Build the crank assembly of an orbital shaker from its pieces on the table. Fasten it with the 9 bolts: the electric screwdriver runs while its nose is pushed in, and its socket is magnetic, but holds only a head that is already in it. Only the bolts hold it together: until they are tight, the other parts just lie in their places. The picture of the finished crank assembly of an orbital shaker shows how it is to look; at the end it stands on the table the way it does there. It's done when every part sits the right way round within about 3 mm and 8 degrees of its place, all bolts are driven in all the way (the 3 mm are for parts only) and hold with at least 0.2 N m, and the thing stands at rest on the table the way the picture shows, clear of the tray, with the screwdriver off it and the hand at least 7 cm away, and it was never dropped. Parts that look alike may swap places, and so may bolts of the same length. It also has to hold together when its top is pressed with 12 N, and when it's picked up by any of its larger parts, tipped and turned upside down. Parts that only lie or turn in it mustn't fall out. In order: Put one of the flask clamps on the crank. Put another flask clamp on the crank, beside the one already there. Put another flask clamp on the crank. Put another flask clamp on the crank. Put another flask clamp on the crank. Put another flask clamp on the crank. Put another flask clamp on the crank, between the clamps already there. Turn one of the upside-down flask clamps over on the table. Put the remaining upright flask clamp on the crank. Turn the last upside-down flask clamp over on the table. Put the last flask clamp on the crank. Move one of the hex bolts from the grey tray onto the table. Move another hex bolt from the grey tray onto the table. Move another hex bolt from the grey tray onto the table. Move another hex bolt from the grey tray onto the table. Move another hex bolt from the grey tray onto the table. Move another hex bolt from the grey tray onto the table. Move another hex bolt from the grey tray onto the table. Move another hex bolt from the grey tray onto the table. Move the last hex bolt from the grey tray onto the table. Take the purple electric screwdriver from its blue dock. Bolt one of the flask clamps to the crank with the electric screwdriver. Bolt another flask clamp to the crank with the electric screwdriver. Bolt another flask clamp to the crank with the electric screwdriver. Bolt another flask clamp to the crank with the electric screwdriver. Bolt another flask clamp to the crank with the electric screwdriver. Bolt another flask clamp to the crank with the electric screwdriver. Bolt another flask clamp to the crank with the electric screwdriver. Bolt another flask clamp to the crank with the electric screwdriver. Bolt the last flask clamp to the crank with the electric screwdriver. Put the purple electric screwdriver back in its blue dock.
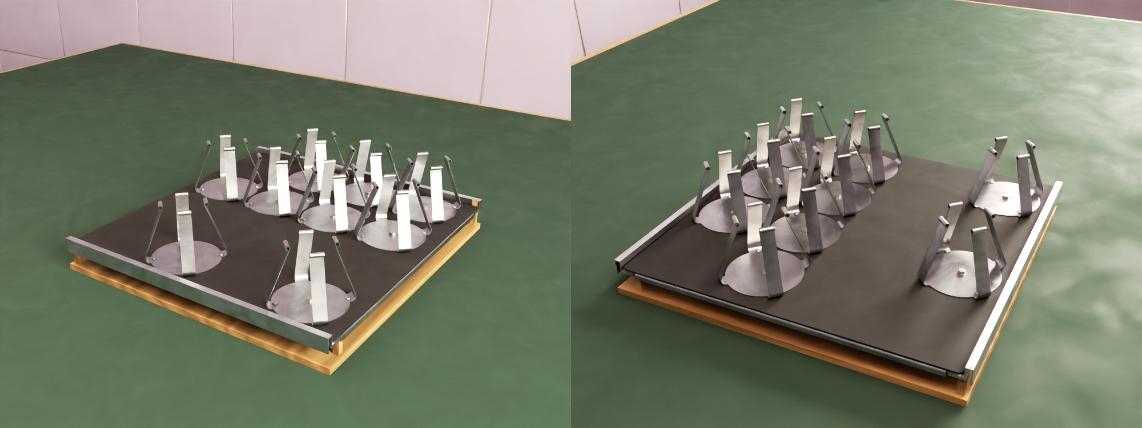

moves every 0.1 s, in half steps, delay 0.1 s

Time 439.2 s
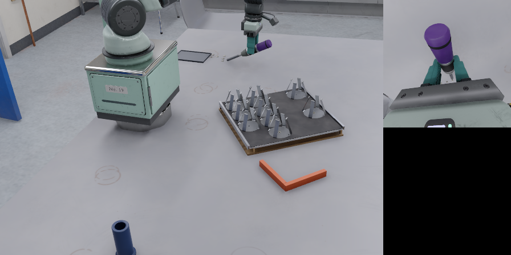C532 R551690692495600503460500409032e523585630

R500524500507500517500
R496524502507500517500
R494516504505500512500
R492508503502502506500
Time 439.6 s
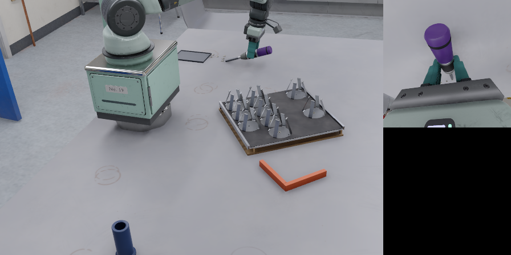C532 R550695692483598508460500409032e527593627

R492502505
R494502504500500500500
R496500502
hold
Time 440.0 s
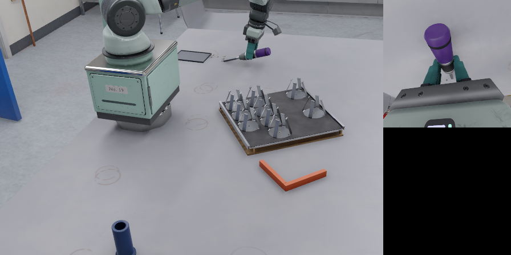C532 R549695693481598508459500409032e527594627

hold
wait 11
R496500500
R492500503
R488500505
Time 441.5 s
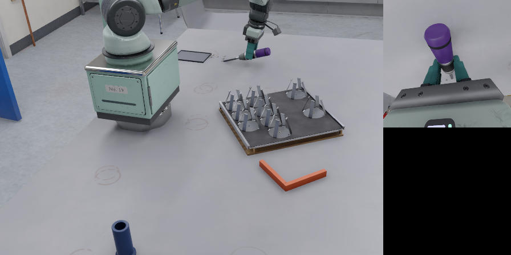C532 R548695693481598509459500409032e527594627

R485500507
R483500509
R481500510
R481500510
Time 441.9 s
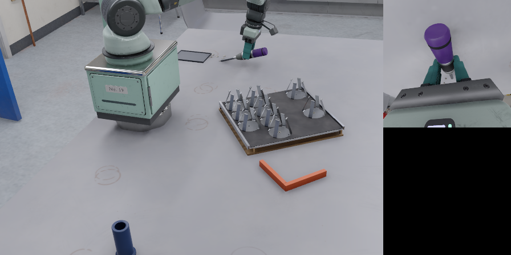C532 R545695694481598508459500409032e526593628

R481500510
R479500510
R479500510
R479500508
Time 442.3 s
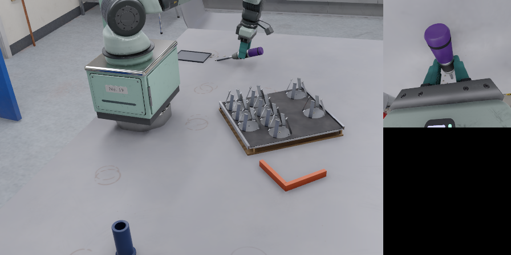C532 R541695696481598508459500409032e526592629

R481500510
R479500510
R481500510
R479498508
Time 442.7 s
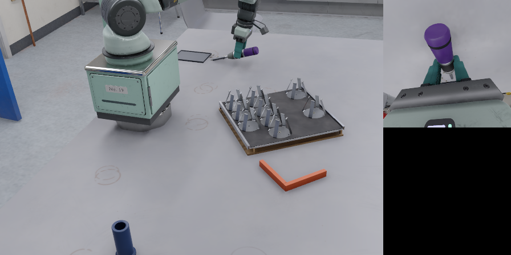C532 R537695698481598508459500409032e525591631

R481498508
R485500507
R490500505
R494500502
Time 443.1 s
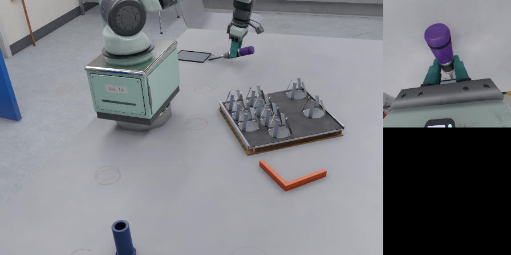C532 R533695699481598508459500409032e523589632

hold
hold
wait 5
R502498500
R506492498500500496500
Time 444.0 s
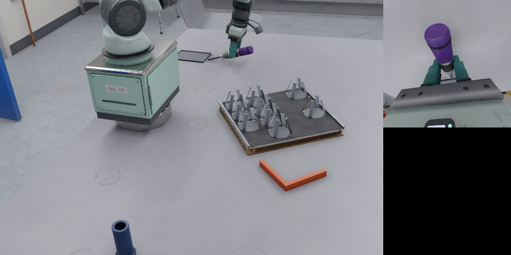C532 R532695700481598508459500409032e523589633

R512482495497500492500
R514466495493500485500
R514454495488500475500
R512444495486500469500
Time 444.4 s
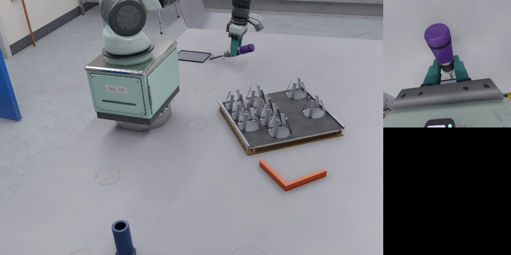C532 R534691699489599505459500409032e520581635

R513444493486500469500
R512454493488500475500
R506470496493500485500
hold
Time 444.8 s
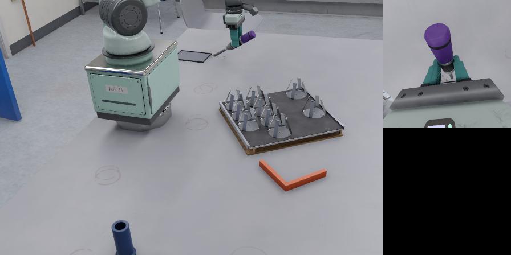C532 R536682698507600497459500409032e513572639

R502494500
hold
hold
hold
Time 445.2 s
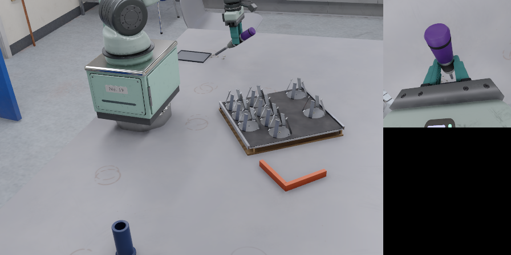C532 R537680698510599496459500409032e511570640

hold
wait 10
R500496494498502498500
R499486482498508494500
R501476462495514490500
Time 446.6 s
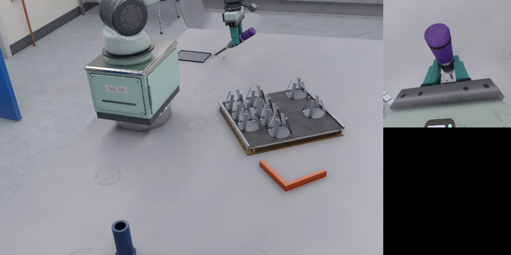C532 R537680697510599496459500409032e511570640

R503468432493520487500
R503468408489526485500
R502466394487528483500
R499468390486530481500
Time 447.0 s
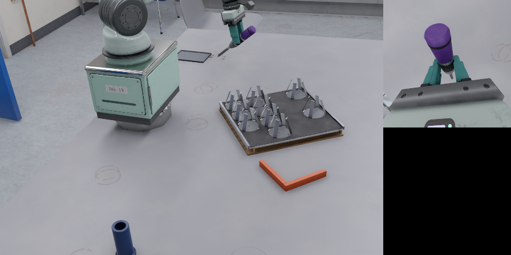C532 R537674682519597488444500417032e504556636

R499466388485530483500
R499464384483532483500
R499464382483532485500
R497468382483530485500
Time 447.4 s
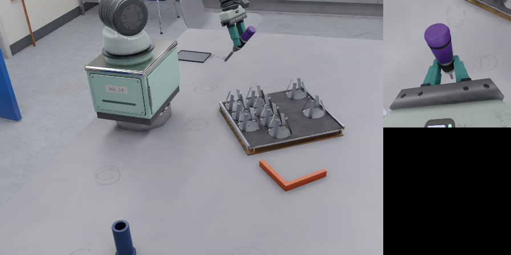C532 R537668659527593473428500430032e497546632

R497468378481530485500
R495468380479530488500
R495466380479532488500
R495466382479532490500
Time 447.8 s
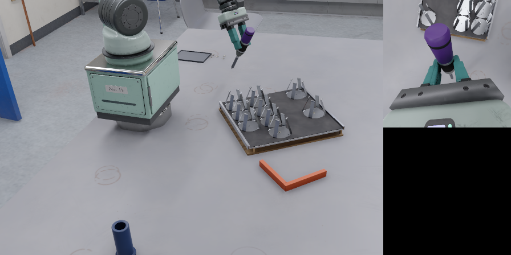C532 R537662637528586458417500445032e494542629

R497468386479530492500
R497468384477530492500
R495468384477532492500
R493468388477532494500
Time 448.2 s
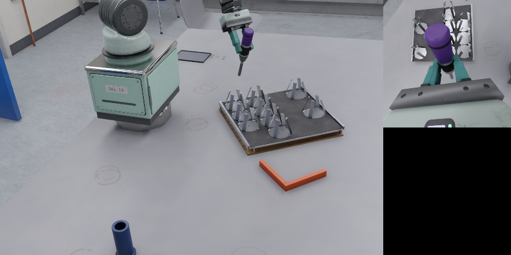C532 R536655610522576438406500467032e493538624

R493468386478530496500
R493466384478530496500
R491466386478530498500
R489466386476530498500
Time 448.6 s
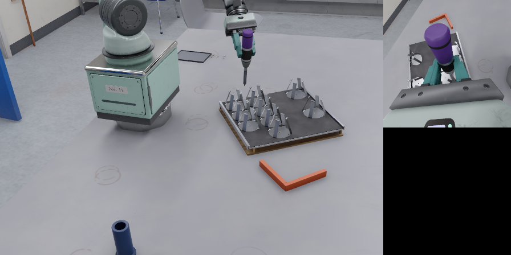C532 R535649587509565424401500488032e495538619

R490474390476530500500
R491490404480526502500
R492516424484520501500
R496538452490512501500
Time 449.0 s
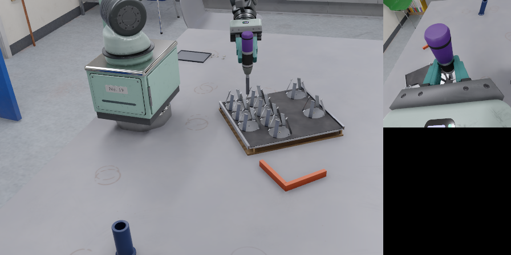C532 R533645565493553415400500509032e502542615

R500554476494506500500
R501556490
R502548498
R500530500500500500500
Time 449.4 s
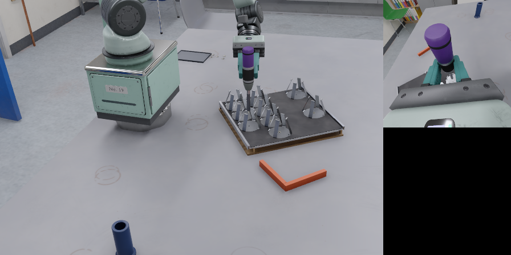C532 R533656560489549414401500513032e510552617

R500514502
hold
hold
R500498500
